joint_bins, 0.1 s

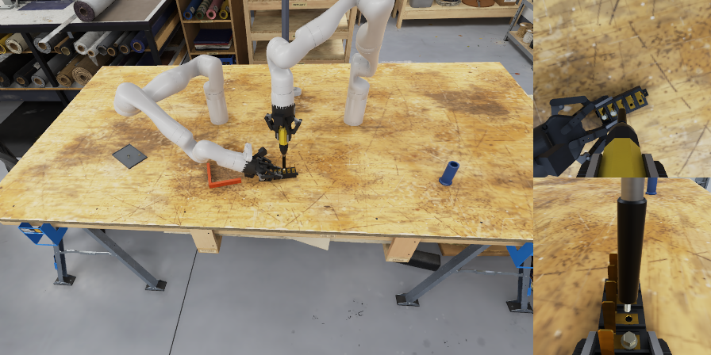R joints -28 82 -55 105 -10 23 115, 447 -19 24, -15 86 -48, 98 17 1, 36. L joints 13 38 -46 82 27 72 134, 446 14 220, 0 0 -100, 26 97 0, 31. Camera 1360 70 965, -68 -10 -73, -8 99 -5

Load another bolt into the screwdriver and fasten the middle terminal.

128 128 128 128 128 128 128 0 128 129 128 129 129 127 128 62
